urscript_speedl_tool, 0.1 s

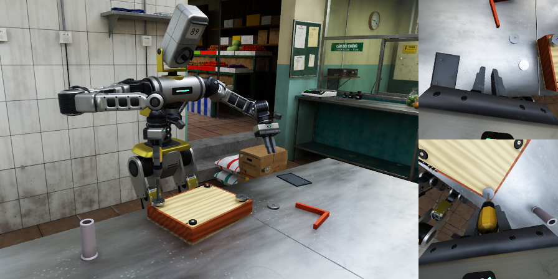R -173 361 1102, 0 100 0, -1 0 -100, 31. L 290 413 1434, 21 87 -45, -91 0 -41, 15. Base. Camera 587, 0 25 97, 100 -2 0

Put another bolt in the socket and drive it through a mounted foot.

speedl(in_tool([0.000, 0.000, 0.000, 0.00, 0.00, 0.00]), a=5) # right
rq_move(255) # right
speedl(in_tool([0.000, 0.000, 0.000, 0.00, 0.00, 0.00]), a=5) # left
rq_move(221) # left
set_base([0.000, 0.000, 0.00])
